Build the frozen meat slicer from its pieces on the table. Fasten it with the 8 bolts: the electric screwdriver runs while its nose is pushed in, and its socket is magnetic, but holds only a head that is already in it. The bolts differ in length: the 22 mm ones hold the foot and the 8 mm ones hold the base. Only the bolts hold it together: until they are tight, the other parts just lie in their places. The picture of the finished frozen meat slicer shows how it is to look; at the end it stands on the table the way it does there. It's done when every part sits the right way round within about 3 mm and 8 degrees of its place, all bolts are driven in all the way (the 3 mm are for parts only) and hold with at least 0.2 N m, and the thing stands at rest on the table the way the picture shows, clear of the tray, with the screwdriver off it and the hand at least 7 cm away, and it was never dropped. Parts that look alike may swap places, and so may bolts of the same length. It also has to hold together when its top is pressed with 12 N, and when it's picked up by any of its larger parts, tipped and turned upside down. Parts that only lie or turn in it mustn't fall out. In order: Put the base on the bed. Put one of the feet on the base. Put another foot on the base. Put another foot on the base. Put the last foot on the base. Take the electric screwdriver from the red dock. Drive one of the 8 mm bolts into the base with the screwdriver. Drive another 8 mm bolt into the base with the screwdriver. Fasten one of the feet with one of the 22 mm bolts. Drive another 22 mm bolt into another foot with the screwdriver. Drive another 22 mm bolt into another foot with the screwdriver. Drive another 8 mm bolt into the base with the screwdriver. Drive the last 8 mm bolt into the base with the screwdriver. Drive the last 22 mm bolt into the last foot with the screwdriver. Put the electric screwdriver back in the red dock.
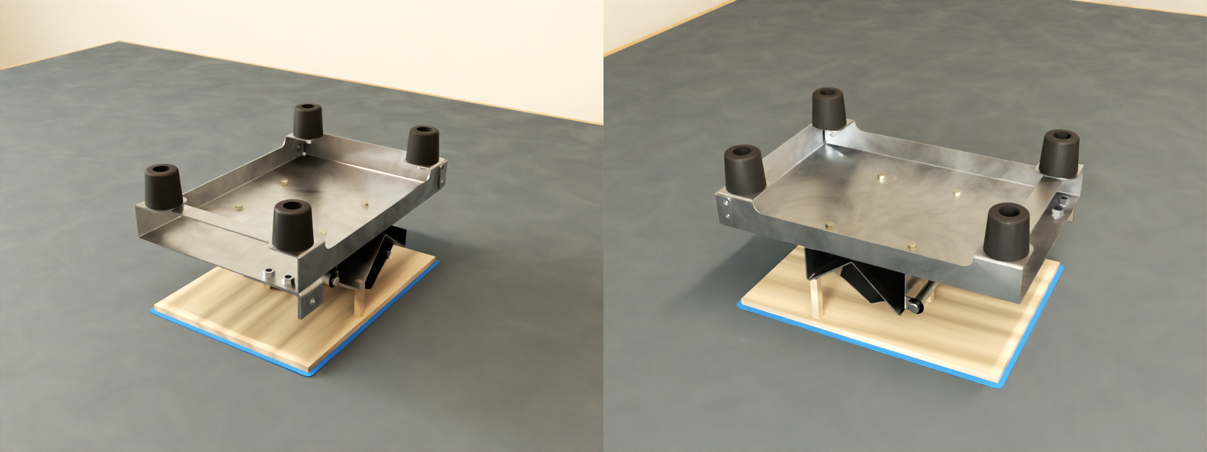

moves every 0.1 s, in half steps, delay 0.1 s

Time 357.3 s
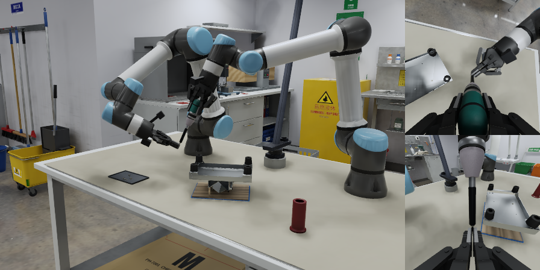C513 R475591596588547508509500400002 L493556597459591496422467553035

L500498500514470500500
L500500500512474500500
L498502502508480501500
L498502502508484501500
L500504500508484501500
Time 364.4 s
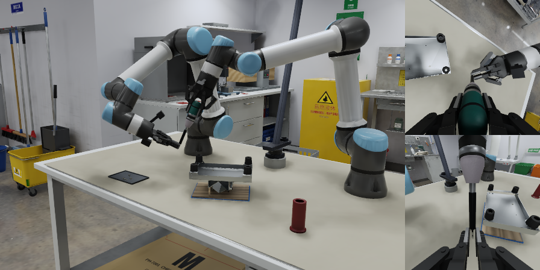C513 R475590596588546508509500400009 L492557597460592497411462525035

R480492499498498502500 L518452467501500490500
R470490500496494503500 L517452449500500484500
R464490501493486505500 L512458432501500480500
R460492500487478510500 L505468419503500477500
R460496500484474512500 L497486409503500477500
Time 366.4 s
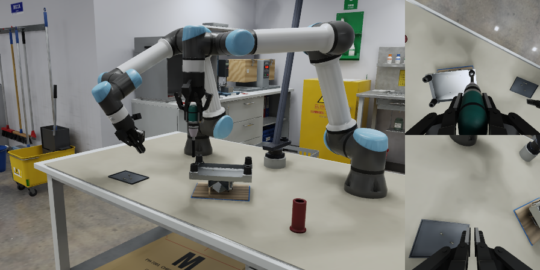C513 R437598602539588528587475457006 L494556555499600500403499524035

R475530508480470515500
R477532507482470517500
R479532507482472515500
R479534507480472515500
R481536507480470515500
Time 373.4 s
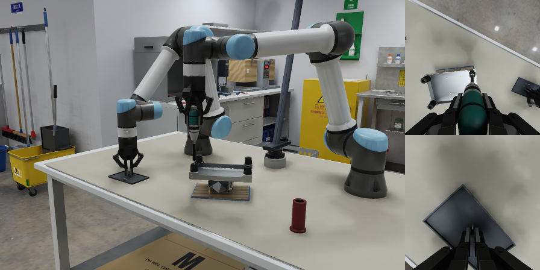C513 R425624605500600500598500522006 L494560555499600500403499524035

L502502500
R500504500 L502502500
L500504500
hold
hold
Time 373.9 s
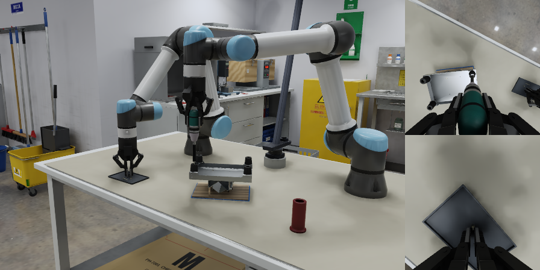C513 R424624605500600500598500522006 L494561555499600500403499524035

hold
hold
hold
hold
hold
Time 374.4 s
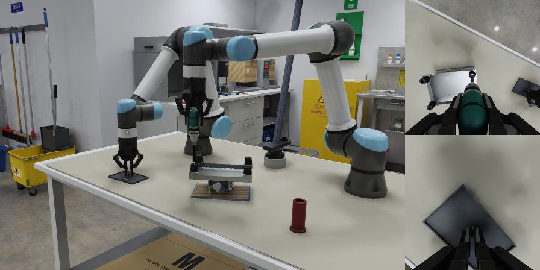C513 R424624605500600500598500522006 L494561555499600500403499524035

hold
hold
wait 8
R500504500500500500495 L500500500
L500504502
L498508502
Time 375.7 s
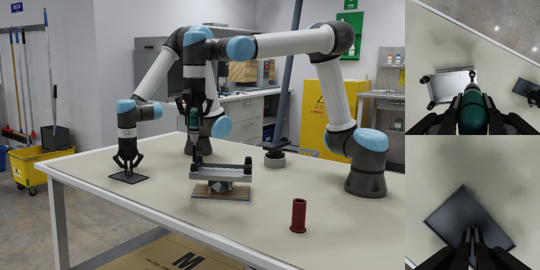C513 R424624605500600500598500522001 L494561555499600500403499524035

L498508500
R500500500 L500506500
R500496500 L500504500
R502488502502502500500 L498504498
R504474501504506497500
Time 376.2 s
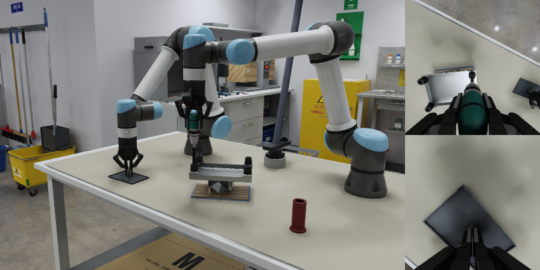C513 R425623605500600500598500521001 L494564555499600500403499524035

R508466499507512493500 L502500500
R512464498513520490500 L504500499
R518466497518526487500 L502500498
R522464497520528485500 L500500498
R526466498520530485500 L498500500
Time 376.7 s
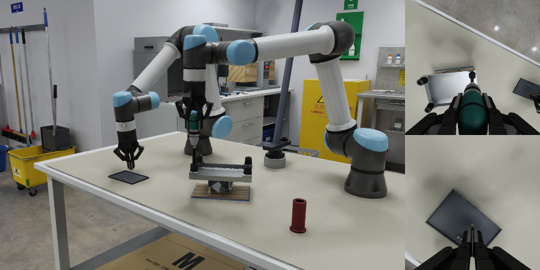C513 R429614604510599512599490502001 L494564555499600501403499524035

R528468498520530485500
R530472496520530483500 L498500502
R531474493520530483500 L498500502
R533476493520530485500 L500500502
R535476493520530485500 L502500502
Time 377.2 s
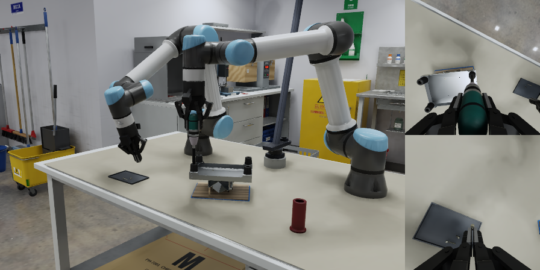C513 R437606603527593524594480471001 L494564555499600500403499524035

R535478493520530483500 L502500500
R536480495520530483500 L502500498
R538482495520530483500 L502502498
R537482493520530483500
R537484491520530483500 L500506500
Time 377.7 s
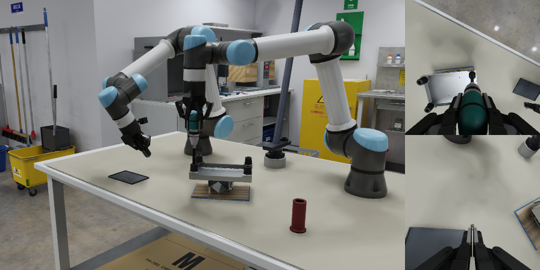C513 R446601602545584529580476445001 L494564555499600501403499524035

R539486490520530485500 L498514500
R541486492520530485500 L498516500
R541486492518530485500
R541488490518532483500 L500510500
R539490490520532483500
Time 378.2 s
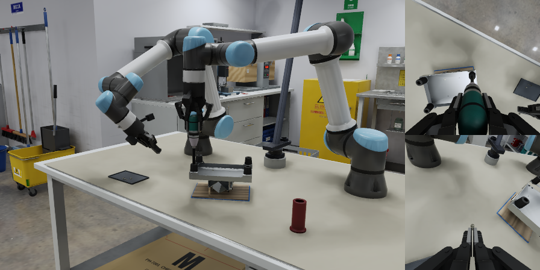C513 R458596599566570527555480419001 L494565555499600500403499524035

R539490492520530483500
R539488492518530485500
R539486492518530485500
R539486492518530485500
R537488493518530485500
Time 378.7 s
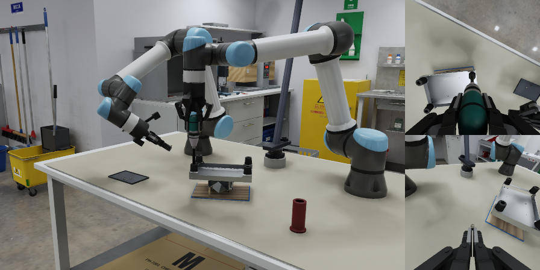C513 R468593597580557520531489406001 L494565555499600501403499524035

R533488493516528486500
R527490494514524488500
R520492495511516492500
R512496496505510495500
hold
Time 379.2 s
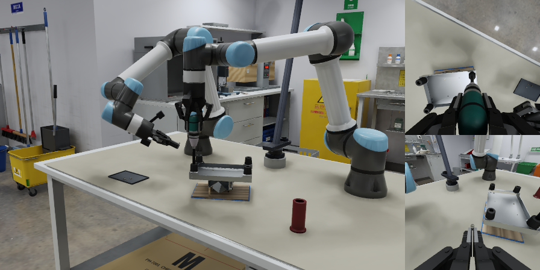C513 R475590596588547509511500401001 L494565555499600501403499524035

hold
hold
hold
hold
hold
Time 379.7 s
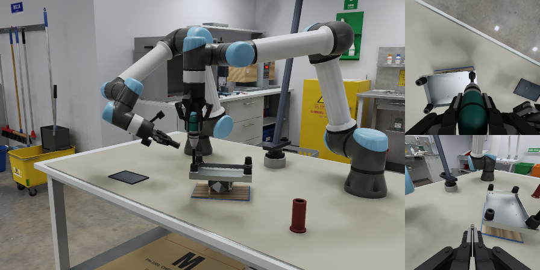C513 R475590596588547508509500400001 L494565555499600500403499524035

hold
hold
hold
hold
hold
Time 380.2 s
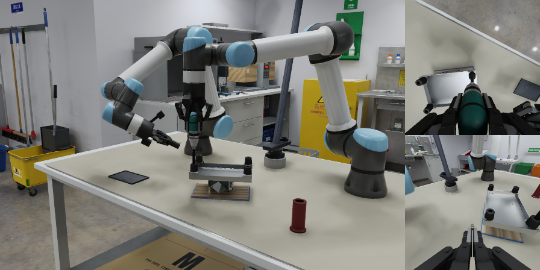C513 R475590596588547508509500400001 L494565555499600500403499524035

hold
hold
hold
hold
hold
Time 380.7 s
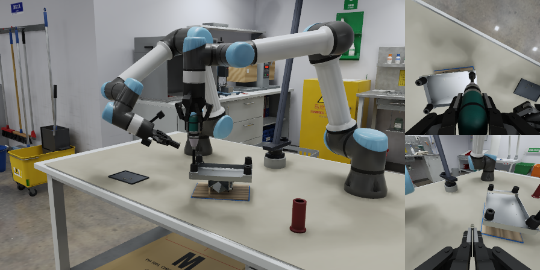C513 R475590596588547508509500400001 L494565555499600500403499524035

hold
hold
hold
hold
hold
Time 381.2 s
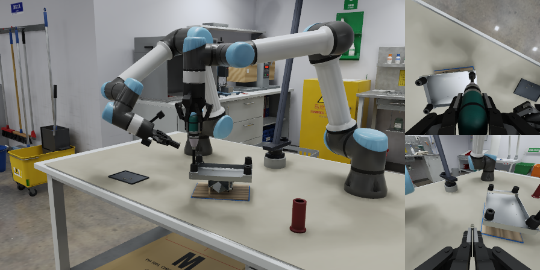C513 R475590596588547508509500400001 L494565555499600500403499524035

hold
hold
hold
hold
hold
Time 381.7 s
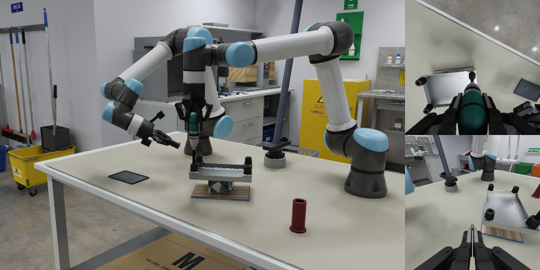C513 R475590596588547508509500400001 L494565555499600500403499524035

hold
hold
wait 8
L500508500
L500512500
hold
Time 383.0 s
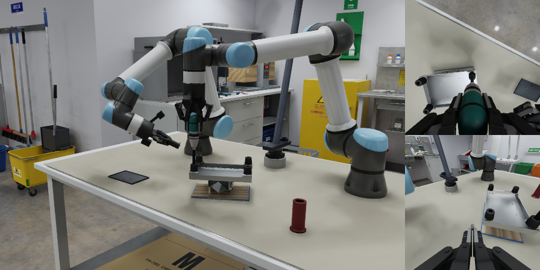C513 R475590596588547508509500400001 L494566555499600500403499524035

hold
L500508500
hold
hold
L500508500
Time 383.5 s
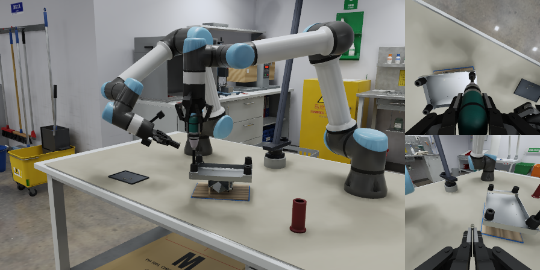C513 R475590596588547508509500400001 L494566555499600500403499524035

L500510500
hold
hold
hold
hold
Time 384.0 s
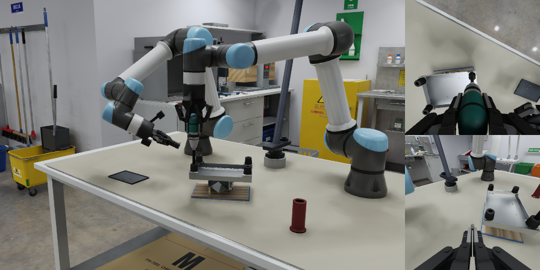C513 R475590596588547508509500400001 L494566555499600500403499524035

hold
L500510500500500500500
hold
hold
hold
